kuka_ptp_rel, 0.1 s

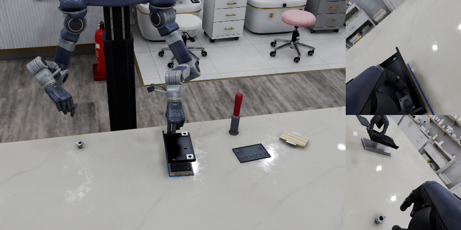R joints 84 24 -59 111 61 -89 -44, 422 -270 163, 14 12 -98, 75 63 18, 17, tips 16 25 124, 16 69 126, 6 44 74, -10 40 66, -22 39 59. L joints 37 36 -59 90 21 -74 23, 559 158 104, -3 -5 -100, -100 8 3, 21, tips 15 -28 124, 24 -64 125, 6 -65 125, -10 -43 56, -22 -42 51. Torso joints 592. Base. Camera 1909 -131 1149, -80 18 -57, 20 98 2

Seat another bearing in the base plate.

R: PTP_REL {A1 -0.02, A2 -0.01, A3 -0.02, A4 0.05, A5 -0.04, A6 0.00, A7 0.05}
R: GRIP(16.7)
L: PTP_REL {A1 -0.42, A2 0.32, A3 -0.32, A4 -0.34, A5 -0.52, A6 -0.18, A7 -0.18}
L: GRIP(6.9)
